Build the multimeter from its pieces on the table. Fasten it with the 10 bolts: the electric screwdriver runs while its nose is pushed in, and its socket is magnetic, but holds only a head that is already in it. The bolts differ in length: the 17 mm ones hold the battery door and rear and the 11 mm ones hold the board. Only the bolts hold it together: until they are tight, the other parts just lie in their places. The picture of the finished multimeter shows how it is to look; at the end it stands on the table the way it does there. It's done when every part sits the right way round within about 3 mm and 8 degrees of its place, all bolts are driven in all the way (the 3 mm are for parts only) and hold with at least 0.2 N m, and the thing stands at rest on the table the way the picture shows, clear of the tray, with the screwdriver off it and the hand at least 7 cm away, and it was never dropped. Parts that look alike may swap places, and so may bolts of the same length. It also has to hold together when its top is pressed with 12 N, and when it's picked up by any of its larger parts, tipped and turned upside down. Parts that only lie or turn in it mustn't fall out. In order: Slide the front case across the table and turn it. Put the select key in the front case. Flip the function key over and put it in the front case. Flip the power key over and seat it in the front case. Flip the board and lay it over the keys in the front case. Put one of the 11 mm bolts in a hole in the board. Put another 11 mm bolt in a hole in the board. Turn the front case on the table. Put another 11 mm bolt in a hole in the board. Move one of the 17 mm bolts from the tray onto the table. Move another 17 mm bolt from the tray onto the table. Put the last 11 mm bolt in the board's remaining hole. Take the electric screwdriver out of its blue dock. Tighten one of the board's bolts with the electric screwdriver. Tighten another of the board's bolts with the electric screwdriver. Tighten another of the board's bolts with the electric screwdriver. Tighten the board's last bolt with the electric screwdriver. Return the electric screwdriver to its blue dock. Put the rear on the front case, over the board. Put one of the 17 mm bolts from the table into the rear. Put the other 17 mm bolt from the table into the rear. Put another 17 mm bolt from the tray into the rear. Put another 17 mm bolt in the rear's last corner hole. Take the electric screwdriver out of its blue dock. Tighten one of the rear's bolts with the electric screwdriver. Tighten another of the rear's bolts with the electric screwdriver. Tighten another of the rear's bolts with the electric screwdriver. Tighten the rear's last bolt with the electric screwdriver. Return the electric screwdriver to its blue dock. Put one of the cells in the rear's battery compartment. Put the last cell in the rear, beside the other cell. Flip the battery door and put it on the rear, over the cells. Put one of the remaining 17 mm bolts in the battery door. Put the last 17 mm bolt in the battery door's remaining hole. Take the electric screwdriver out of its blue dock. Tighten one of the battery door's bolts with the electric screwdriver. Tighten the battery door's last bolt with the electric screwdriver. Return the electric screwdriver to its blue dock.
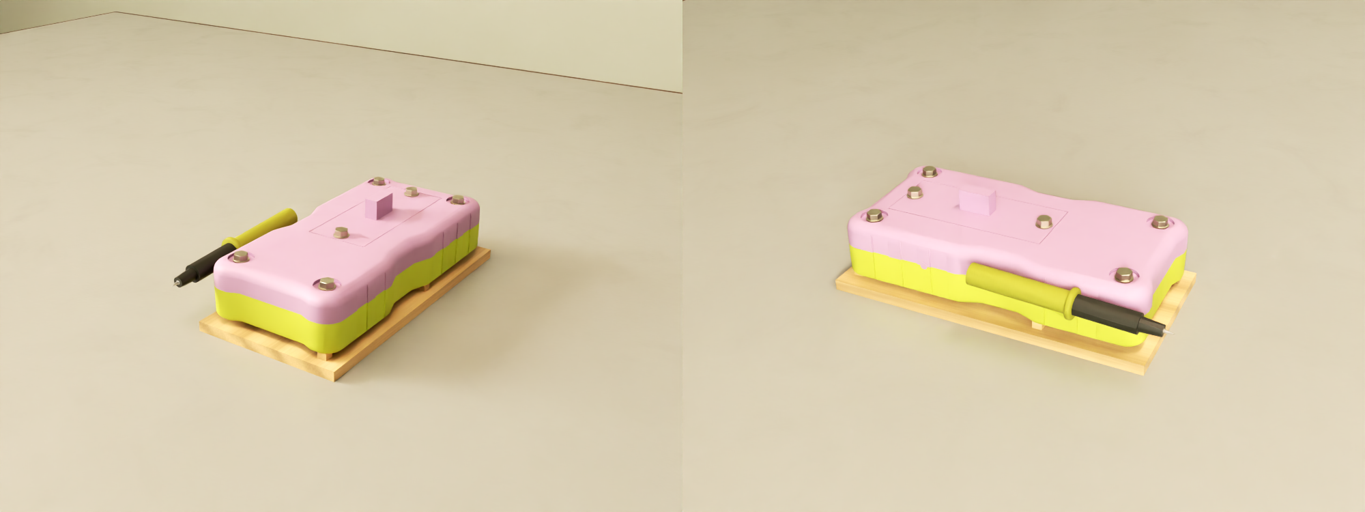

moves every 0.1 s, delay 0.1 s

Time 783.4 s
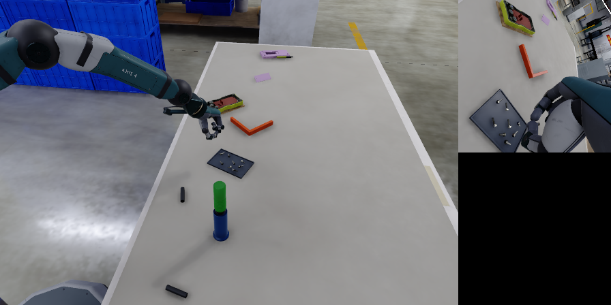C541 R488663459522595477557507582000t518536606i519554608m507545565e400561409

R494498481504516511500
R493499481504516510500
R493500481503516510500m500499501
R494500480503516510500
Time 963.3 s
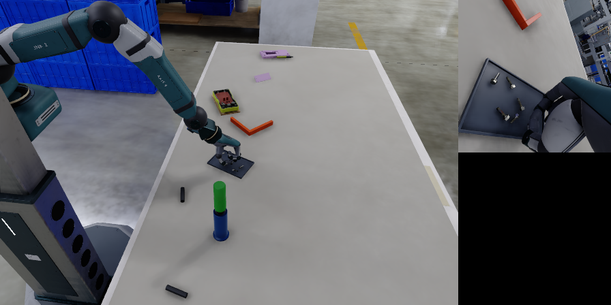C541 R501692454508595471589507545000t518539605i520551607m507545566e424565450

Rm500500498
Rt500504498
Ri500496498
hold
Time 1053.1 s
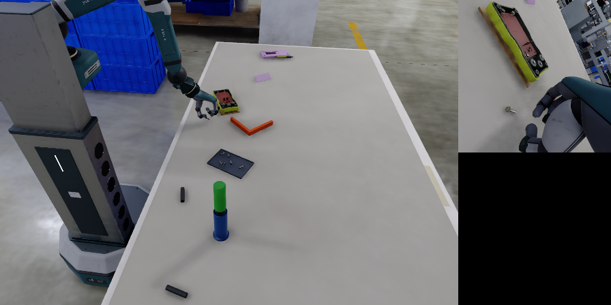C541 R479691526504598479593504537006t517532606i518562608m506543574e428552521

R502500495505511509500
R502500497503507506500
R501500499
hold
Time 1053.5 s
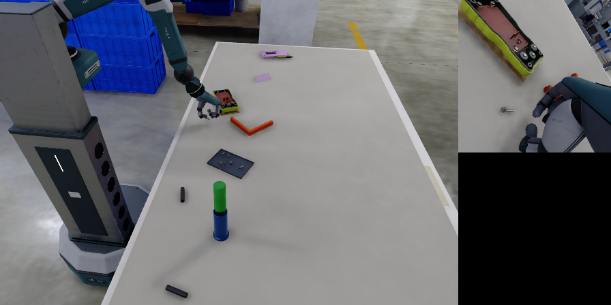C541 R479691525489598486596514524006t517532606i518562608m506543574e428552519

hold
hold
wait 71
R500500497500501500500
R502499485501505499500
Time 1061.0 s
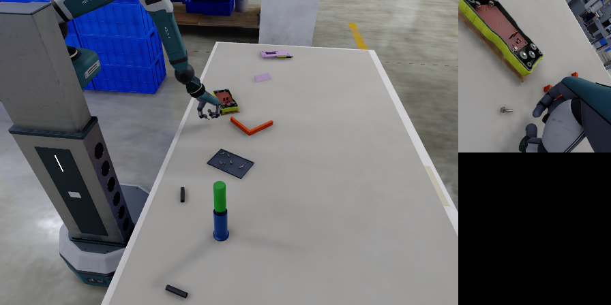C541 R479691525489598486596514523006t517532606i518562608m506543574e428552519

R505498470501509498500t500499500i500499499
R507497457502513498500t500500501i500500499
R507497449502515498500
R507497446502515498500t500501500
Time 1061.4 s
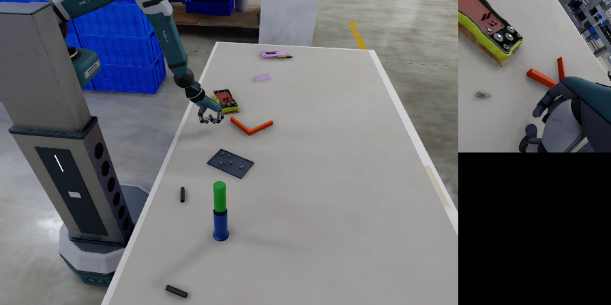C541 R481690512489599490599511509006t517532607i518562608m506543574e428552513

R507497446501515497500
R508497445501514497500t500503498i500497499m500500499
R507497444501514497500t501504498i501496499m500500497
R507496445501514497500t500500501i500500501m500500501
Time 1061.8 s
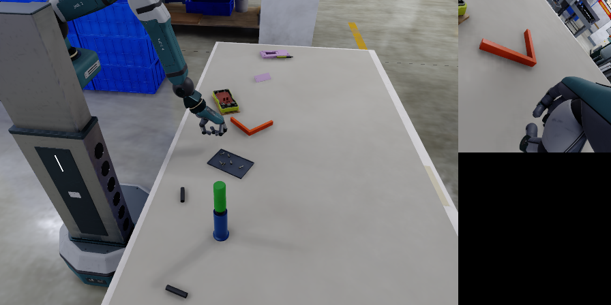C541 R484689490492600495599508489003t517533606i518561607m506543573e427552500

R507496445501514497500t500498501i500501501
R507496445501513497500t500498501
R506496445501513497500
R506496446501513497500
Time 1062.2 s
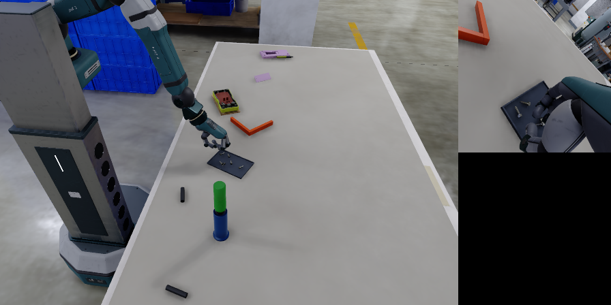C541 R487688471495600498596505472004t518533606i518561608m506543574e425554489

R505497447501512496500i500499500
R504498453500510497500
R504498463500508498500
R502498479t500501500
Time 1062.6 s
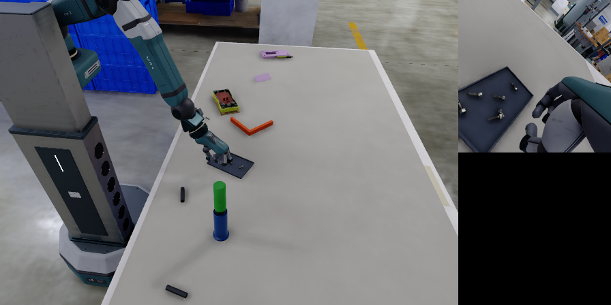C541 R490687450499600500590501456004t518533606i518560608m506543575e423558479

R500499491500502499500
hold
hold
hold
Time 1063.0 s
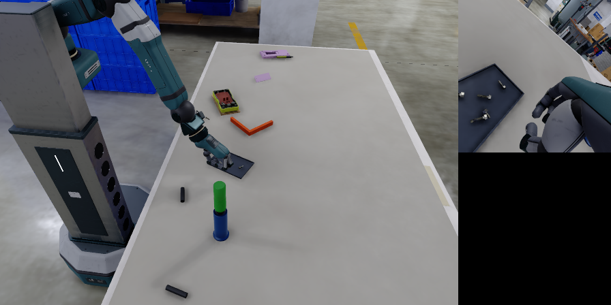C541 R490686444500600501588500452003t518533606i518560608m506543575e422559477

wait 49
R500499501
R501491506500499500500
R502483514500497500500
R504486529499494500500
R506494542499491500500
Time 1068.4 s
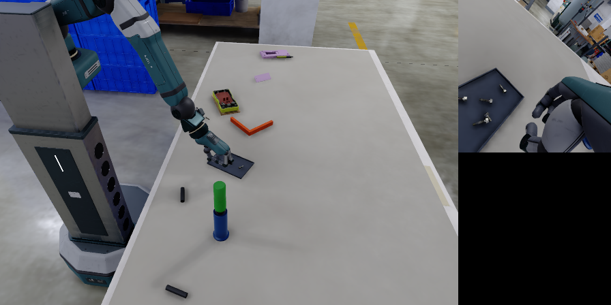C541 R491683447500600500589500454003t518534606i518560608m506543575e421556478

R507500550499489501500
R508501552499489501500
R508500553499489500500
R508500553499489500500
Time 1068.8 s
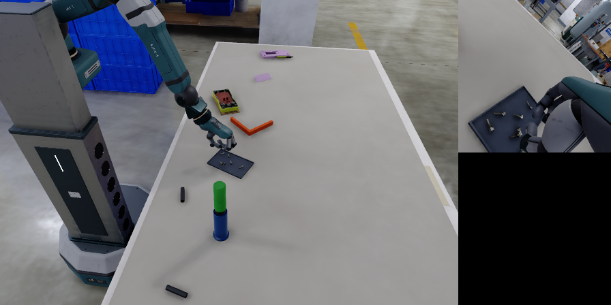C541 R493681465500600498594500467003t518534606i518560608m506543575e424552488

R509499553499489500500
R508500553500489501500
R508500553500489501500
R508500554499488500500
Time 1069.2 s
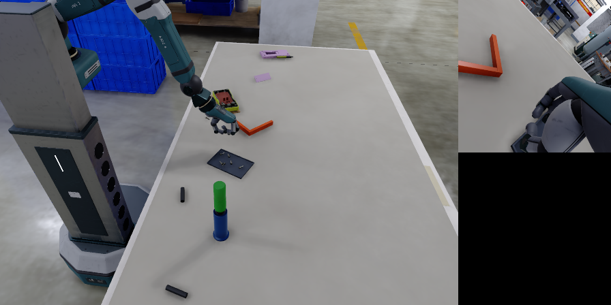C541 R497681486500600497598500483003t518534606i518560608m506543575e426551498

R508499554499488500500
R508499554499489500500
R508500553500489500500
R508501553499489500500
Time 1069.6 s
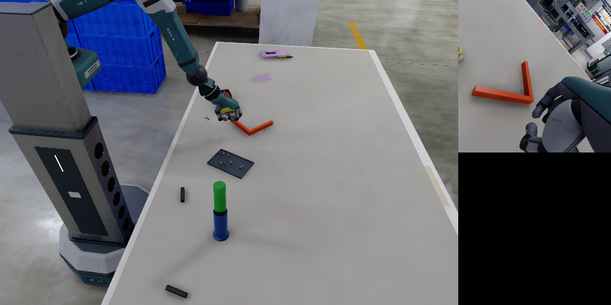C541 R500681508500600496600500499003t518534606i518560608m506543575e428552509

R508500554499489500500
R507500554499489500500
R507500554500489499500
R507500553500490499500
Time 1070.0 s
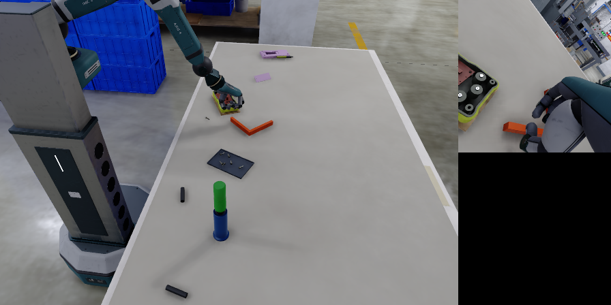C541 R504681529500600494599501515003t518534606i518560608m506543575e429554520

R508499553500490500500
R508499553499490500500
R507500553499490499500
R507500553499490499500
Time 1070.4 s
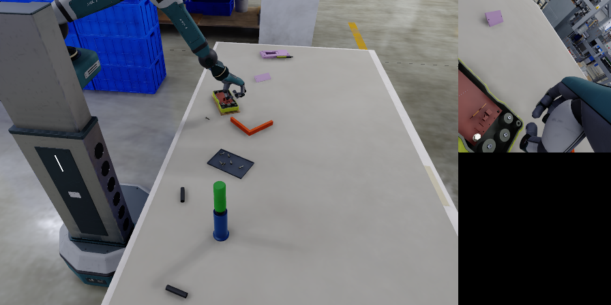C541 R507681548501600493596500528003t518534606i518560608m506543575e429557531

R506500551499491500500
R506500546500492500500
R503500530500495499500
hold
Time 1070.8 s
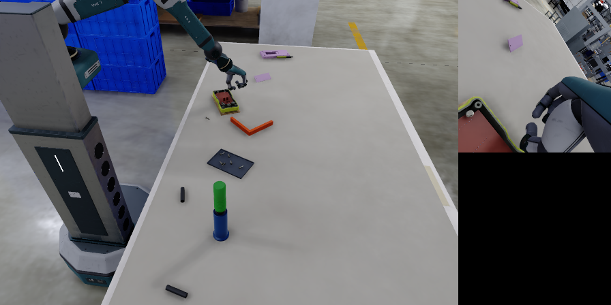C541 R510681568503600492591501541003t518534606i518560608m506543575e429563540

hold
hold
R500500501
B499500500
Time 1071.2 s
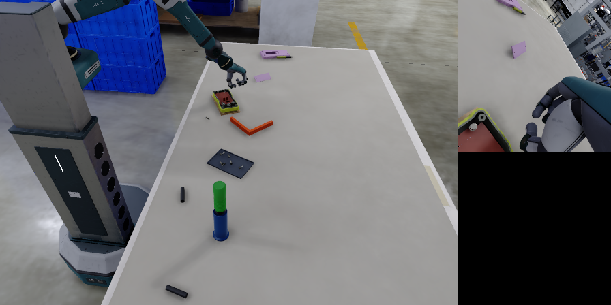C541 R511681573504600492590500544003t518534606i518560608m506543575e429563542

B494500500
B485500500
B475500500
B466500499
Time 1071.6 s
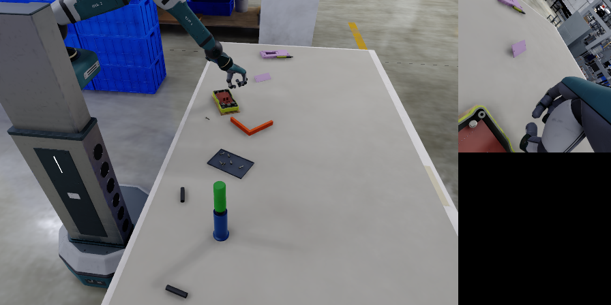C541 R511682572504600492590500544003t518534606i518560608m506543575e428563539

R500499498 B458500499
B451500499
B444500499
B438500499
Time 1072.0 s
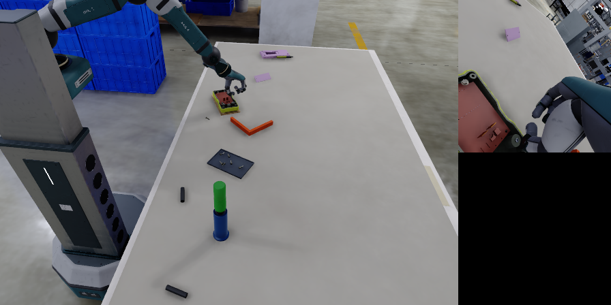C541 R508681554504600492590500544003t518534606i518560608m506543575e426563522

R500500500 B434500499
B430500499
B428500499
B426500499
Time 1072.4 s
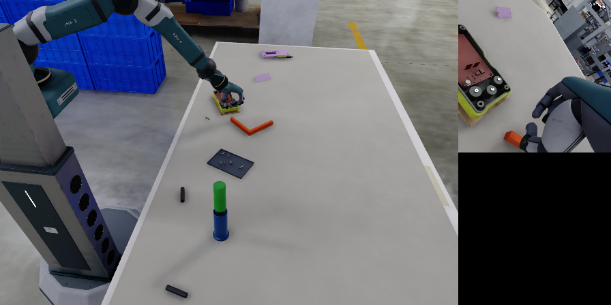C541 R505681527504600492590500543003t518534606i518560608m506543575e422563496

B427500499
B429500499
B431500499
B435500499
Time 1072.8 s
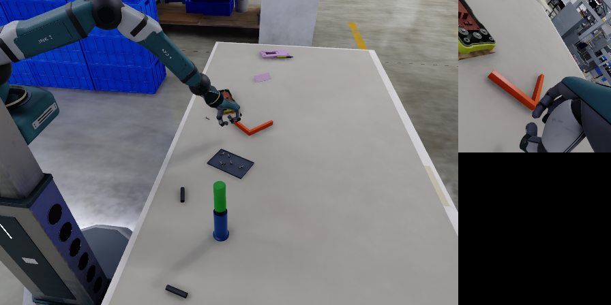C541 R500681496504600492590500543003t518534606i518560608m506543575e418564465

B440500499
B446500499
B452500499
B460500500
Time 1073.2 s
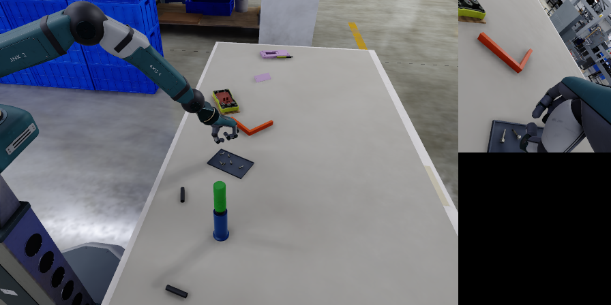C541 R497681471504600492590500543003t518534606i518560608m506543575e414564440

R500500501 B469500500
B478500500
B487500500
hold
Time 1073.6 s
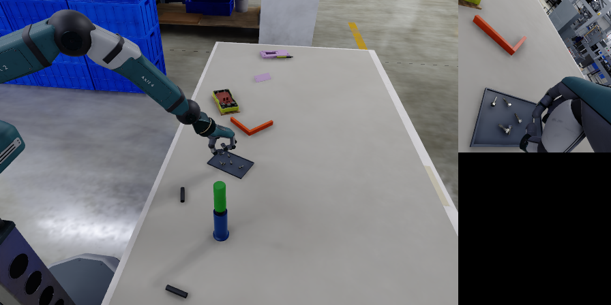C541 R495681458504600492590500543003t518534606i518560608m506543575e412564426

hold
hold
hold
hold
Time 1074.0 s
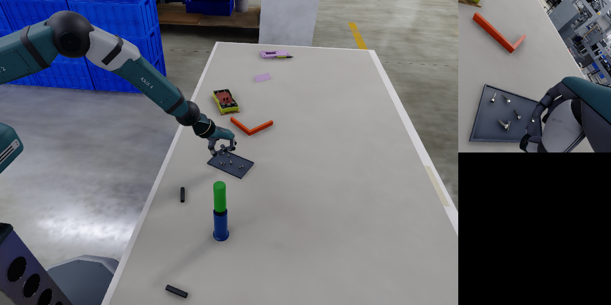C541 R494681456504600492590500543003t518534606i518560608m506543575e412564425

hold
hold
hold
hold
hold
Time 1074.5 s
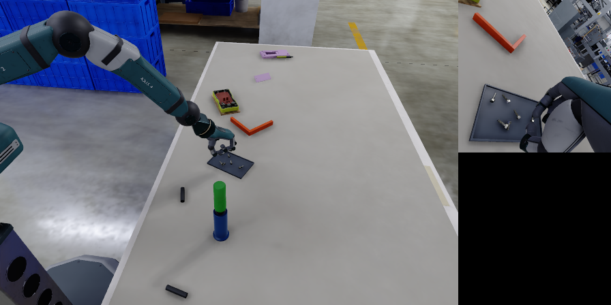C541 R494681456504600492590500543003t518534606i518560608m506543575e412564425

hold
R499503501
R498509504500499500500
R498512506
R498513506
R498509504
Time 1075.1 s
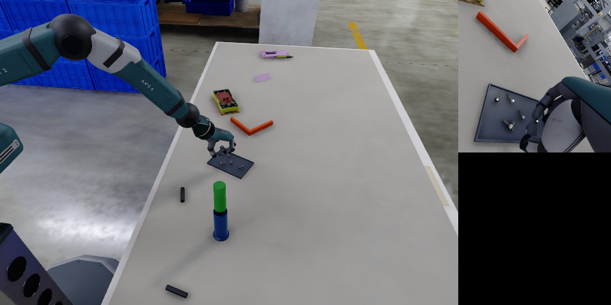C541 R494684457504600492590500543003t518534606i518560608m506543575e412566426

R499504502
hold
hold
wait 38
R500501500499499500500t500499500i500501500
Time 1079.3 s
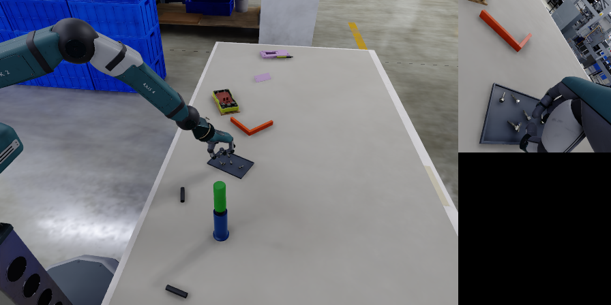C541 R494687459504600493590500544003t518534606i518560608m506543575e412568427

R500503501497496499500
R499506502495493499500
R499509503493490499500
R500511504492488498500
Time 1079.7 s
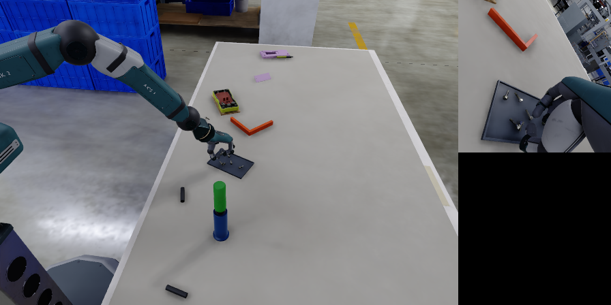C541 R493689459505599488587502550004t518533607i519561608m506543575e412569427

R500511504492487498500
R499511503493489498500
R499513501495492499500
R499514501497495500500
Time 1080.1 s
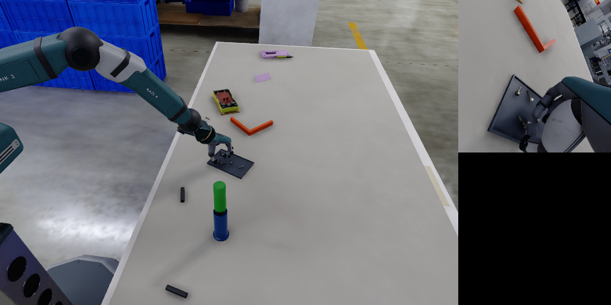C541 R493693460510597479577506563004t518533607i519561608m506543575e413573429

R500509501499498500500
hold
hold
hold
R500500500
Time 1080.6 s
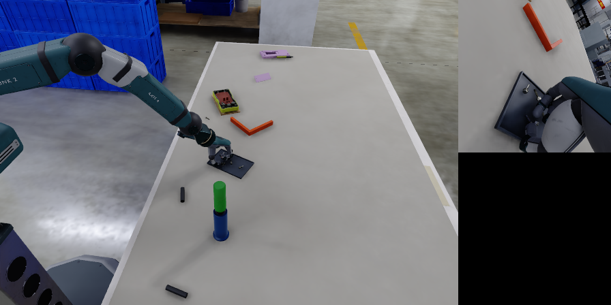C541 R493696460511597477575507565004t518533607i519561608m506543575e413577429

R500501500
R500503500
R500504500
hold
hold
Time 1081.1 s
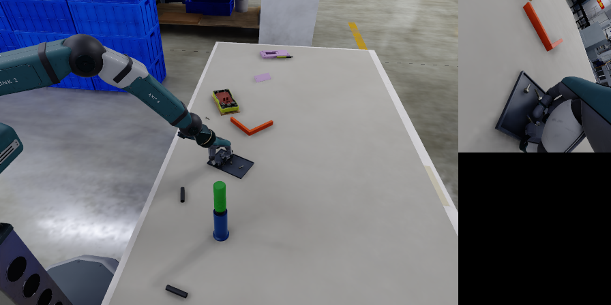C541 R494697460511597477576507565004t518533607i519561607m506543575e413578429

Ri499500501
hold
Ri499501501
Rt500505500i500496501
hold
Ri501495500
Rt500502500i501495500
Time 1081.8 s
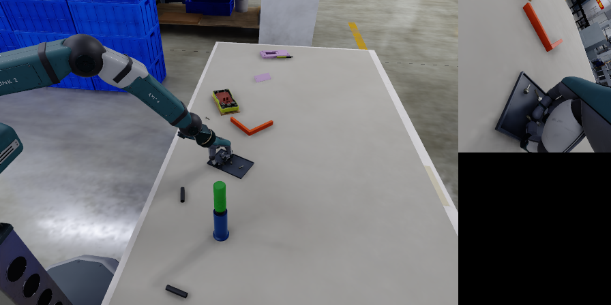C541 R494697460511597477575506565001t518535607i518559608m506543575e413578429

Ri501495500
Rt500502500i500496500
Rt500503500
Rt500500499m500500499
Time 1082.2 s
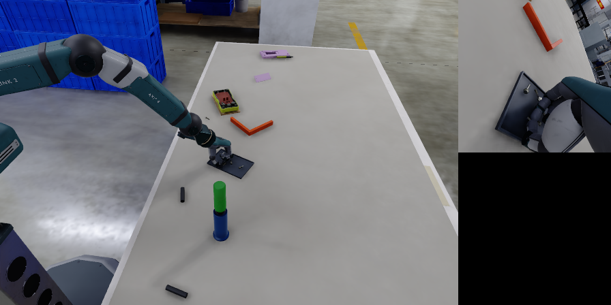C541 R494697460511597477576506565000t518538607i519553608m506543575e413578429

Rt500503497i500497498m500500498
Rt500505496i501495497m500500497
Rm500500497
Ri501495497m500500497
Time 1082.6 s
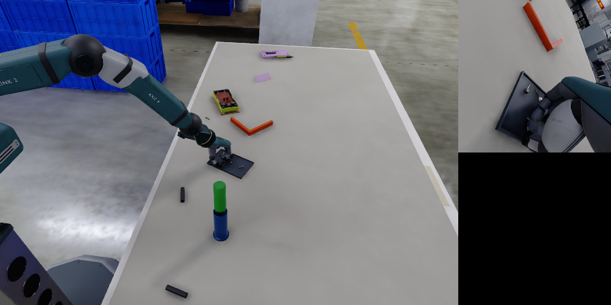C541 R494697460511597477575507565000t518538606i519552608m506543573e413578429

Rt501505498m500500497
Rm500500497
R499500499m500500497
R499496499m500500497
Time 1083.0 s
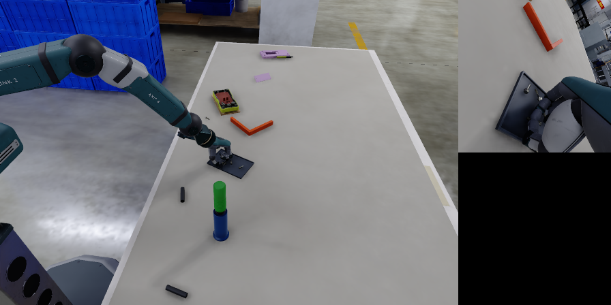C541 R494697460511597477575507565000t518539605i519552607m506543569e413578429

R500491499t501503499i501496498m500500497
R500486500t500502499m500501498
R500487500t500503499
R500492500t500504498
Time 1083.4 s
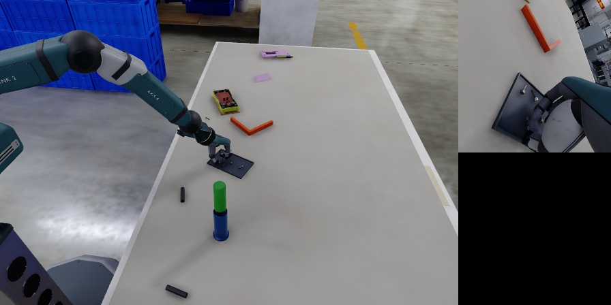C541 R493695460511597477575507565000t518539606i519552608m507543566e413575429

Ri501494497m500501499
R500500500t501505498
Rm500500498
Rm500500499
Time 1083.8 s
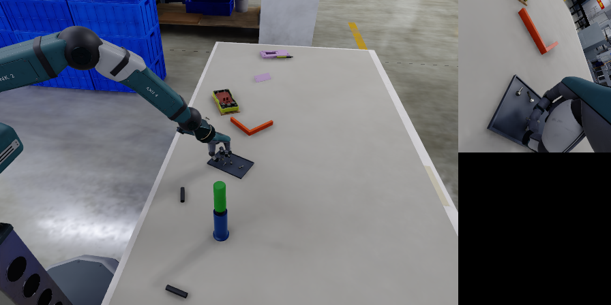C541 R493692460511597477575507565000t518538606i520552608m507545564e413573429

Rm500500499
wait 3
Ri500494496
hold
hold
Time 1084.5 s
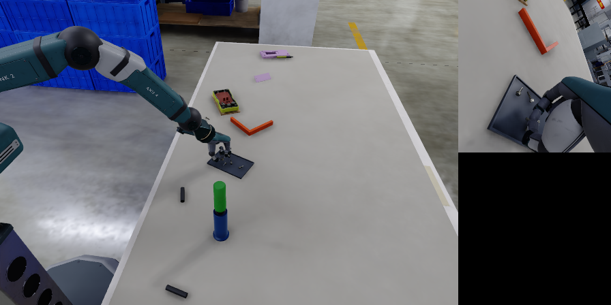C541 R493692460511597477575507565000t518538606i519552608m507545563e413573429

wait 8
Rt500505498
hold
hold
hold
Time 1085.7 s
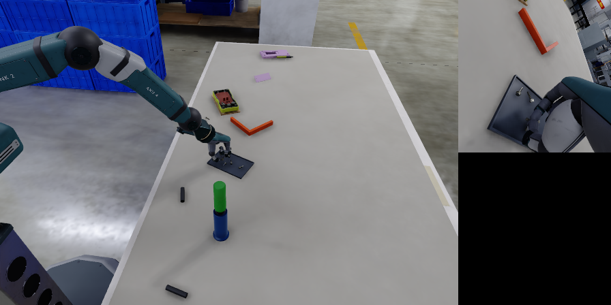C541 R493692460511597477575507565000t518538606i519552608m507545563e413573429

hold
Ri501494495
hold
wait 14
R500498500t500504499
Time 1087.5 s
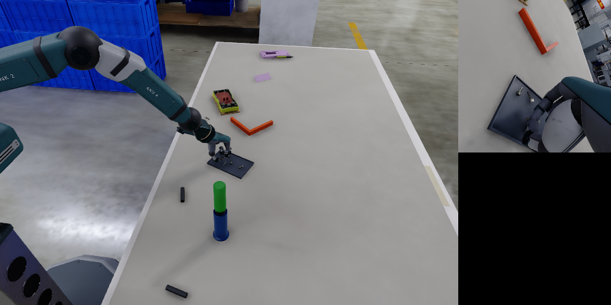C541 R493692460511597477575507565000t518539606i519552608m507545563e413573429

R499488499501502501500t500503499i501495496
R498479498502504503500t500502499
R497483495503509507500i501496497
R495494492504513510500t500502500m500500501
